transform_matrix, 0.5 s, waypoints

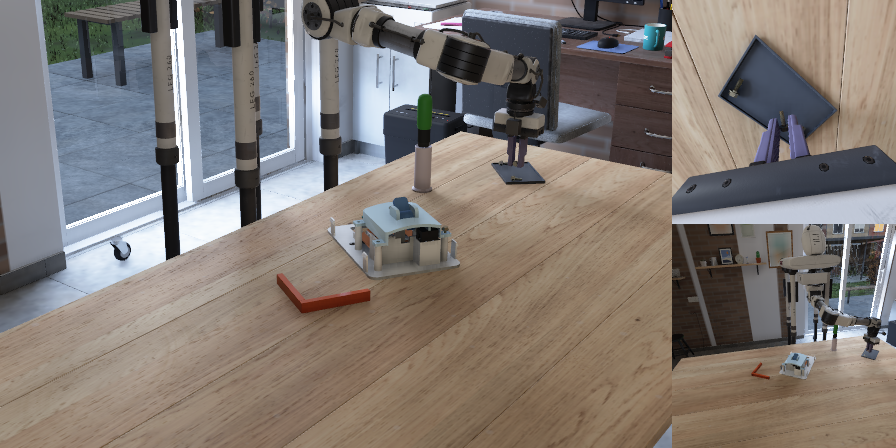R 554 327 40, 0 0 -100, 99 11 0, 13. Base. Camera 1583 -1710 779, -57 73 -37, 79 61 0
matrix: -0.109 0.994 -0.003 0.554 0.994 0.109 -0.002 0.327 -0.002 -0.003 -1.000 0.040; gripper: 0.013
base: 0.000 0.000 0.000

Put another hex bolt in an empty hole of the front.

matrix: -0.636 0.772 -0.001 0.560 0.772 0.636 -0.004 0.332 -0.002 -0.003 -1.000 0.039; gripper: 0.000
